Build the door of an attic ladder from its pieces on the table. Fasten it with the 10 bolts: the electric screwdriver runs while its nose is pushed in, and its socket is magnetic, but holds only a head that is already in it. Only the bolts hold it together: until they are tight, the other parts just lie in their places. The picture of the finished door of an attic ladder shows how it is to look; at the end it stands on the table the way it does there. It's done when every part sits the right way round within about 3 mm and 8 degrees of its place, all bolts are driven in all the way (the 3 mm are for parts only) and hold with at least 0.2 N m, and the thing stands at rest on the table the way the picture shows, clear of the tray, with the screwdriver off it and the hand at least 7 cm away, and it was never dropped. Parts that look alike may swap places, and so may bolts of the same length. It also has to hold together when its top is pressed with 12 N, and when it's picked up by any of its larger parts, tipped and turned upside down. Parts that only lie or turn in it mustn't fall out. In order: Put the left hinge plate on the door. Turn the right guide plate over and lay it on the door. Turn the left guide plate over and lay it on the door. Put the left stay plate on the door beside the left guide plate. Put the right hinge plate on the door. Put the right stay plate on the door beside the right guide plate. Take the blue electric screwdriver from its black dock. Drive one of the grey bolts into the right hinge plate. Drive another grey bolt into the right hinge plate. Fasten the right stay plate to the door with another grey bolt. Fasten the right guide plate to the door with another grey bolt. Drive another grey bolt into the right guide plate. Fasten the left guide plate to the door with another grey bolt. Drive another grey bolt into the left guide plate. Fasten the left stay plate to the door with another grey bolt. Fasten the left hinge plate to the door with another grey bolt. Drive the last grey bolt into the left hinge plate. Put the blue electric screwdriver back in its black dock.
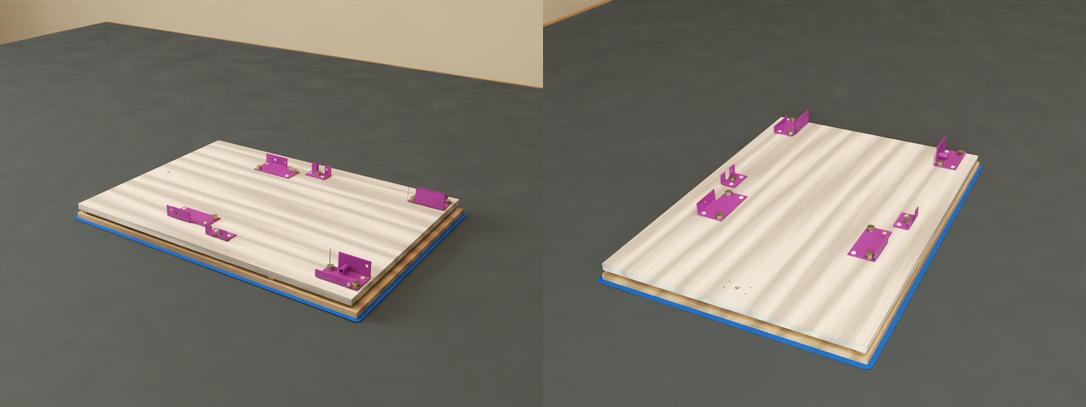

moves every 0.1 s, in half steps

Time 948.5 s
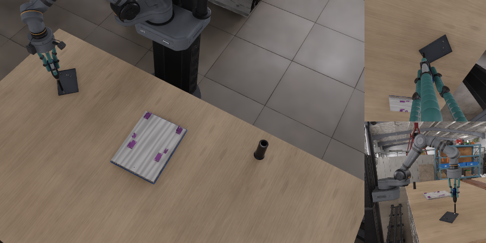C557 R362827529504599490457510590031e405729563

R477508552458494481500
R476514555457494482500
R482520556455496483500
R486526555453498487500
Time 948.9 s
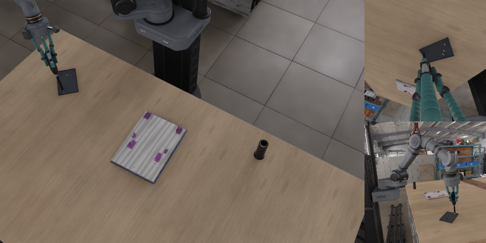C557 R358830540518590460457543579031e393733582

R489530553453498490500
R493534550453500490500
R496538545452502493500
R501540544455502496500
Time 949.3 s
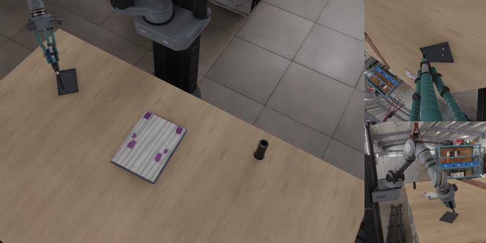C557 R356837550523572435460568561031e379745602

R504540539457504499500
R505542534458506501500
R506538525466506501500
R506530518476504501500
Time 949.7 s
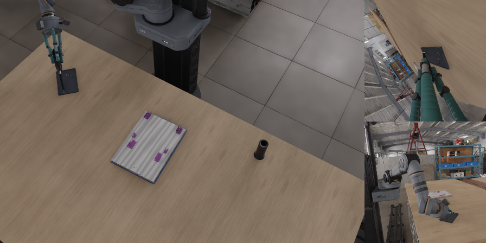C557 R357847558521544413462586534031e371763618

R503520508486502501500
R501510502
R502502499
R502500499500500500500
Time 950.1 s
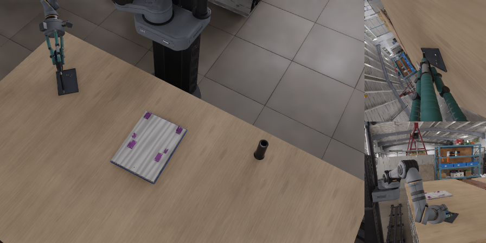C557 R357850559520539410462587529031e370769621

hold
hold
hold
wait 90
R500500500
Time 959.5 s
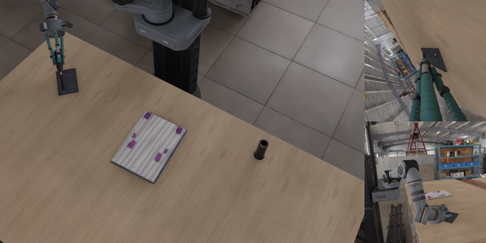C557 R357850559520539410462588529030e369769621

R502502499
R500504497
R502504496
R502504496
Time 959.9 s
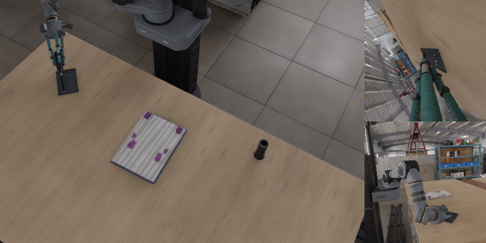C557 R358851558520539410462588529030e369770620

R502502496497502500500
R502500496
R501498494502500499500
R501498494502500496500
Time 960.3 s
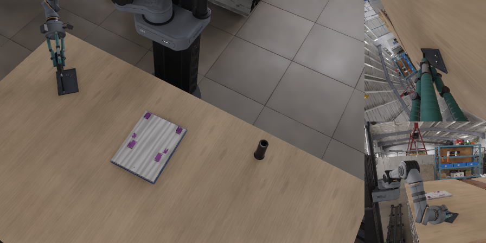C557 R358851557520538410463588529030e369770620

R501500494501502494500
R500500497501504492500
R500498497503506490500
R500498497504506489500
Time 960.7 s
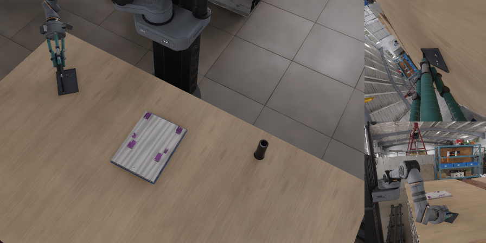C557 R358851557519539410470590532030e369770619

R500498497503504488500
R500500497502504489500
hold
R502500499500502497500
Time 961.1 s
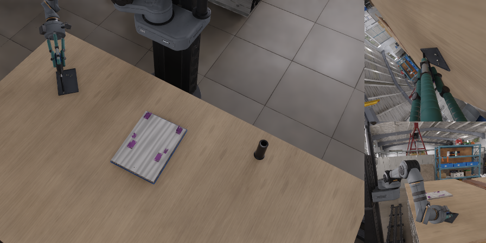C557 R358851556519539410476591534030e369770619

hold
hold
hold
hold
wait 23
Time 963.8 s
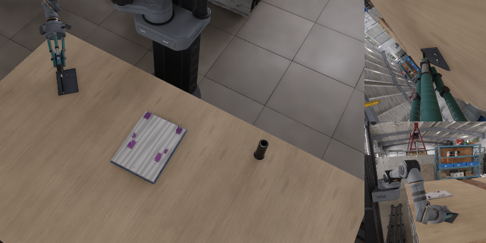C557 R358851556519539410477591534030e369770619

R500496497
R500492497
R502484496500498500500
R505476494499498498500
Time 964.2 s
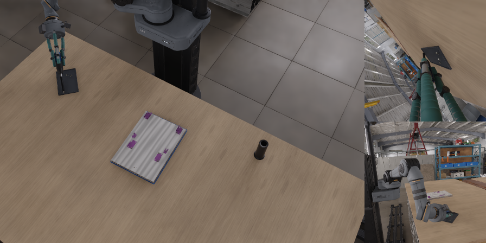C557 R358850556520540410476591535030e370768618

R514470482504494495500
R524464469511490492500
R537462452519484488500
R547460440524478485500
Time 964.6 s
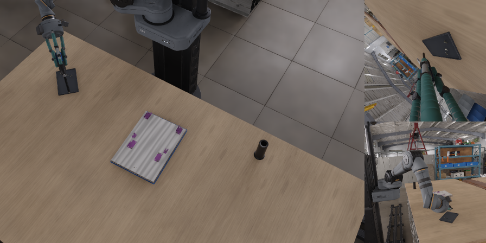C557 R365841548531548418479588543030e372758610

R553464431524476482500
R557466425526476481500
R557468425527478482500
R557468425528480487500
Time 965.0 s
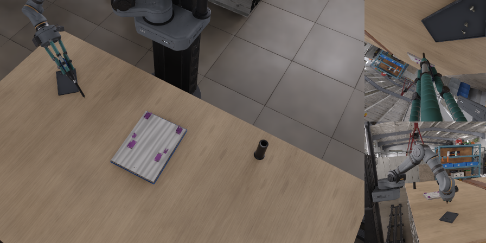C557 R377834532551558436481580558030e378749589

R558466427530482490500
R560464430534482495500
R561464432536484501500e553470418
R561466432537486502500
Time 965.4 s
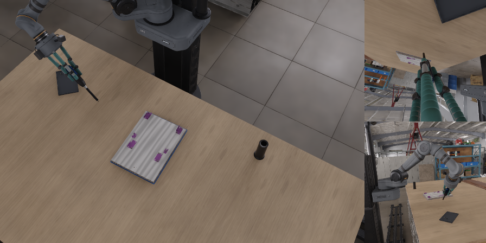C557 R390827516559571462474562574030e388742570

R564468432536488505500
R565472429534488509500
R566476428532490513500
R566478431528494517500
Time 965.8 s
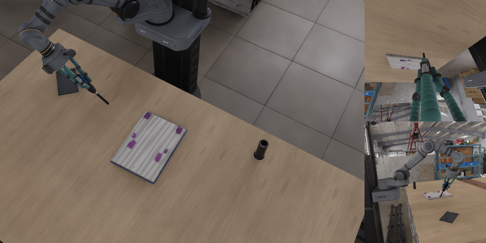C557 R403821503556582485464540584030e402738551

R566482431524498522500
R567484430522498526500
R570488430520500527500
R570492430518502527500
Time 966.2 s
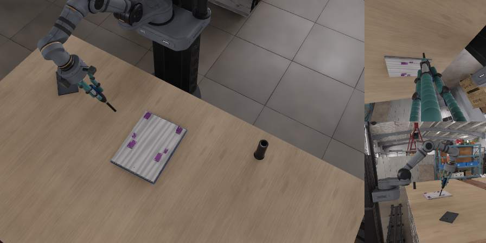C557 R420818486537593503457514589030e419736535

R570496433509502526500
R572500436502504526500
R576502438499506526500
R579502439496508525500
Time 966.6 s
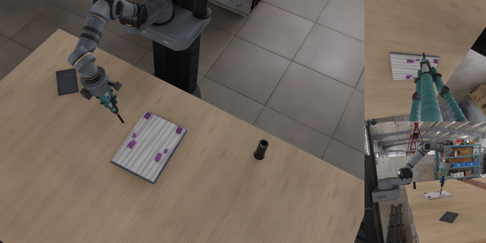C557 R434818473520598505458504591030e437735525

R576506438494508525500
R571510442492506523500
R559514451494504519500
R545516464495504514500
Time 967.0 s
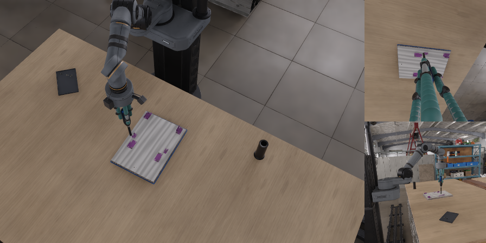C557 R451821459501600500463500593030e452735518

R524516479498502507500
R510510493500502503500
R500504497
hold
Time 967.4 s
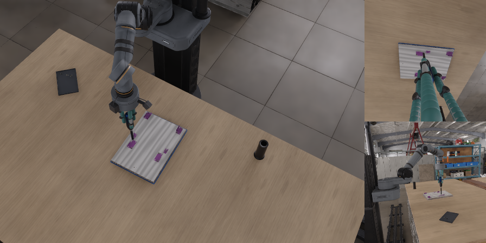C557 R453824457499600499464500593030e456737516

R500500500
hold
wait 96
R502500499
R502504499
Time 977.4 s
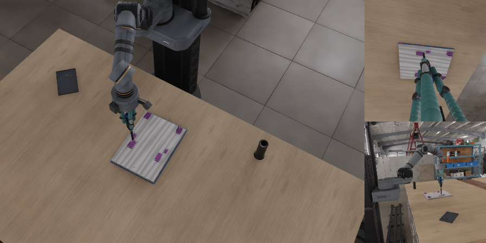C557 R453824457499600499464500593030e456737515

R502508499
R500506500
R500504500
hold
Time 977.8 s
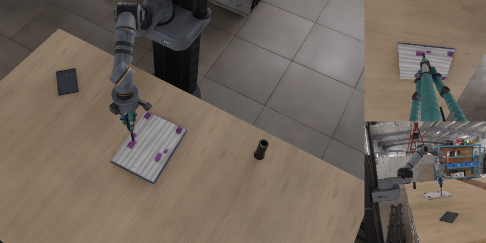C557 R453826457499600500464500593030e456738515

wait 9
R500500500
R500502500
R500506500
R500508500
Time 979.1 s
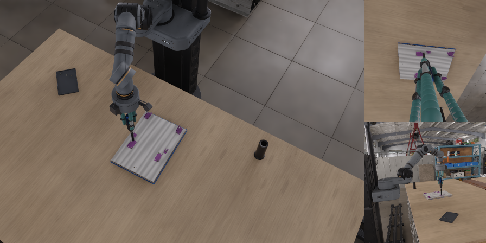C557 R453826457499600500464500593030e456738515

R500510500
R500510500
hold
R500508500
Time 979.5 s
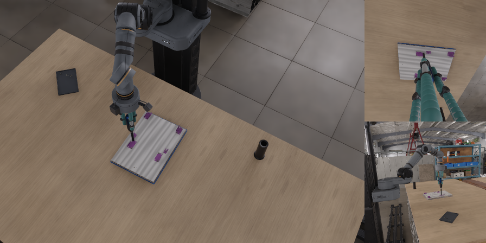C557 R453827457499600499464500593030e456738515

hold
hold
hold
hold
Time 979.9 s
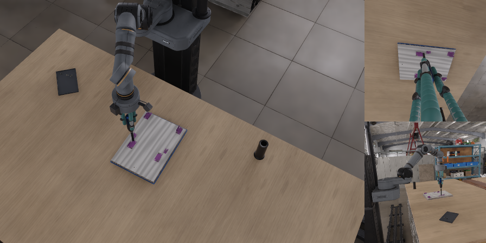C557 R453827457499600499464500593030e456738515

hold
R502508499
hold
R500508497
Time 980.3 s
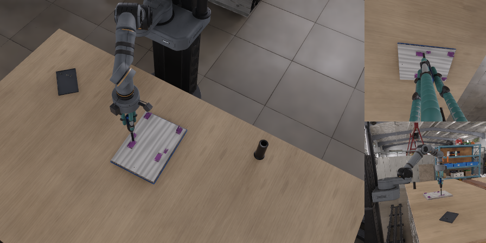C557 R453827457498600499464500593030e456738515

hold
R500508500
hold
hold
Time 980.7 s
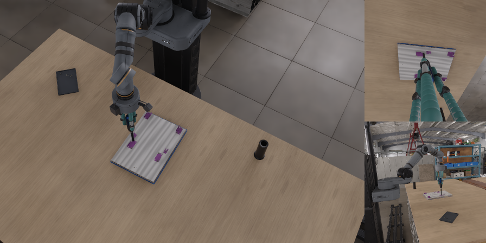C557 R453827457498600499464500593030e456738515

hold
hold
R500510500
hold
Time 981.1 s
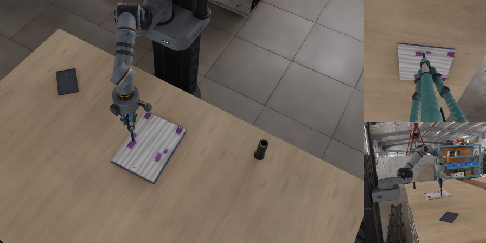C557 R453827457498600499464500593030e456738515

hold
hold
hold
hold
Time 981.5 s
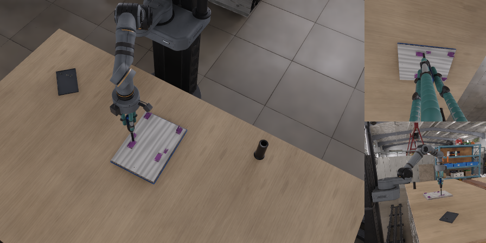C557 R453827457498600499464500593030e456738515

hold
hold
hold
hold
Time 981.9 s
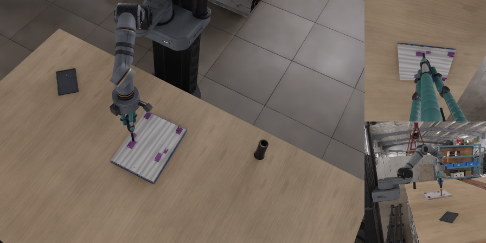C557 R453827457499600499464500593030e456738515

hold
hold
R500508500
hold
